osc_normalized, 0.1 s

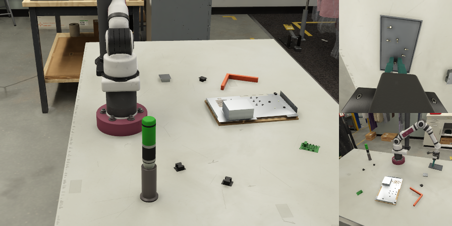R -7 429 775, -1 0 -100, 99 -14 0, 11. Camera 1 -1324 1496, 11 88 -47, 99 -11 2

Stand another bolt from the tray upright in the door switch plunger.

[0.000, 0.000, 0.000, 0.000, 0.000, 0.000, 0.82]
